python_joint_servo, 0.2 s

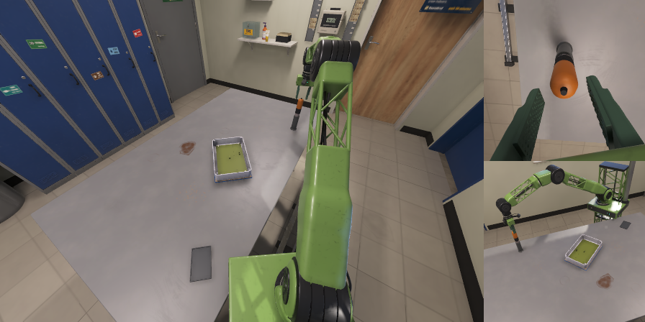R joints 16 54 54 -1 73 0, 1057 -280 243, -1 0 -100, 27 96 0, 52. Torso joints 582. Base. Head -4 46. Camera 21 189 745, 69 -5 -72, -7 -100 0
arm.servo_j([0.273, 0.935, 0.935, -0.011, 1.273, 0.002])
arm.gripper.move(0.052)
torso.move(0.582)
base.move(0.000, 0.000, 0.000)
head.move(-0.069, 0.803)

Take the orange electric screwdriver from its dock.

arm.servo_j([0.274, 0.935, 0.957, -0.009, 1.242, 0.010])
